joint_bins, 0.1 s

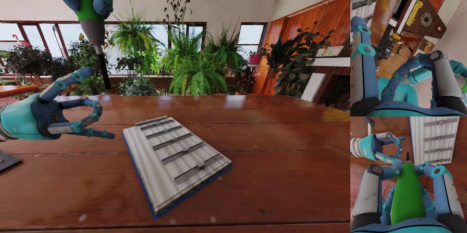R joints 113 31 -72 84 -68 97 34, 424 -11 322, 2 -1 -100, -71 -71 -1, 27, tips 0 -21 122, 20 0 122, 0 20 122, -21 0 122. L joints 50 47 -64 100 -12 32 -31, 429 11 156, -1 -100 2, 97 0 24, 0, tips 0 5 111, 81 0 120, 0 -6 111, -76 0 122. Torso joints 382. Base. Head -24 25. Camera 162 -37 245, 83 -36 -42, -40 -92 0

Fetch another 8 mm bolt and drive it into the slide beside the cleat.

128 128 128 128 128 128 128 26 128 128 128 128 128 128 128 128 128 128 128 128 129 126 128 127 128 127 128 0 128 128 128 128 128 128 128 128 128 128 128 128 128 128 128 128 128 128
